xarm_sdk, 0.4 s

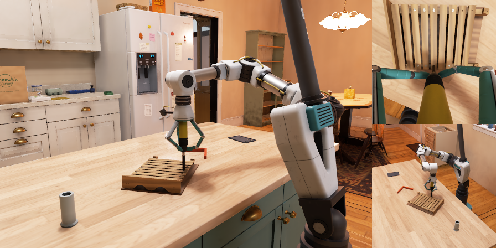R 517 84 100, 1 -1 -100, 0 -100 1, 20, tips 0 -17 166, 15 8 166, -13 7 166. Base. Camera -239 854 446, 68 -71 -20, -72 -69 -1
arm.set_servo_cartesian([517.4, 83.8, 99.7, 179.5, -0.4, 0.2])
arm.set_gripper_position(96)
arm.move_thumb(0.0, -17.0, 165.9)
arm.move_index(15.3, 7.6, 165.9)
arm.move_middle(-13.0, 7.0, 165.8)
base.move(0.0, 0.0, 0.0)

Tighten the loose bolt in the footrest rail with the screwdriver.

arm.set_servo_cartesian([517.1, 82.9, 96.8, 179.6, -0.3, -0.3])
arm.set_gripper_position(25)
arm.move_thumb(0.0, 5.0, 151.9)
arm.move_index(-11.6, -9.4, 141.9)
arm.move_middle(5.9, -4.1, 150.8)
base.move(-0.1, -0.1, 0.0)
